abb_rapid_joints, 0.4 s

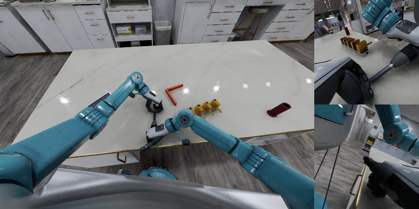R joints 38 22 -62 103 78 -64 -33, 287 47 -3, -35 18 -92, -5 98 21, 0, tips 65 95 79, 22 32 67, 5 29 65. L joints 52 8 -34 58 72 -93 -50, 471 51 -5, -45 -4 -89, -9 100 0, 0, tips 18 -40 105, 19 -54 107, 6 -43 69. Torso joints 250. Base. Camera 163 7 533, 57 6 -82, 10 -100 0
T_ROB_R: MoveAbsJ [38.4,21.8,-62.2,102.8,78.0,-63.9,-33.2], vmax, fine, tool0;
T_ROB_R: g_MoveTo 0.0;
T_ROB_R: Set_thumb [64.8,95.5,79.5];
T_ROB_R: Set_index [22.0,31.8,67.0];
T_ROB_R: Set_middle [5.1,28.8,64.9];
T_ROB_L: MoveAbsJ [52.0,7.5,-34.2,58.3,71.6,-92.9,-50.1], vmax, fine, tool0;
T_ROB_L: g_MoveTo 0.0;
T_ROB_L: Set_thumb [17.7,-39.9,105.0];
T_ROB_L: Set_index [19.4,-53.9,106.6];
T_ROB_L: Set_middle [6.4,-43.4,68.7];
Set_torso [249.9];
Set_base [0.0,0.0,0.0];

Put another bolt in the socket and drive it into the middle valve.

T_ROB_R: MoveAbsJ [38.8,21.6,-61.8,101.7,78.9,-64.3,-33.3], vmax, fine, tool0;
T_ROB_R: Set_thumb [64.1,95.9,79.5];
T_ROB_R: Set_index [21.8,35.8,60.3];
T_ROB_R: Set_middle [5.3,35.1,56.6];
T_ROB_L: MoveAbsJ [51.6,7.6,-34.2,58.8,71.7,-93.0,-49.9], vmax, fine, tool0;
T_ROB_L: Set_thumb [18.4,-40.7,105.2];
T_ROB_L: Set_index [20.0,-50.9,104.7];
T_ROB_L: Set_middle [6.4,-43.5,69.8];
